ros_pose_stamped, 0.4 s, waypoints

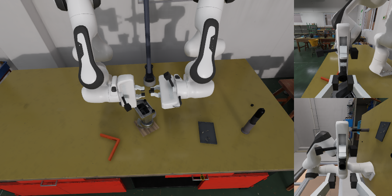R 430 -40 333, 0 100 -1, 0 -1 -100, 27. L 431 12 334, 0 -100 -1, -100 0 0, 16. Camera 969 -6 884, -67 -2 -74, 2 100 -4
right_pose: {position: {x: 0.4297, y: -0.0404, z: 0.3335}, orientation: {x: -0.709, y: -0.001, z: 0.002, w: 0.705}}
right_gripper: {position: 0.0268}
left_pose: {position: {x: 0.4305, y: 0.0122, z: 0.3344}, orientation: {x: 0.502, y: -0.501, z: 0.500, w: 0.497}}
left_gripper: {position: 0.0158}

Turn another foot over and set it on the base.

right_pose: {position: {x: 0.4322, y: -0.0157, z: 0.3343}, orientation: {x: -0.709, y: -0.001, z: 0.002, w: 0.705}}
left_pose: {position: {x: 0.4305, y: 0.0122, z: 0.3345}, orientation: {x: 0.502, y: -0.501, z: 0.500, w: 0.497}}
left_gripper: {position: 0.0003}
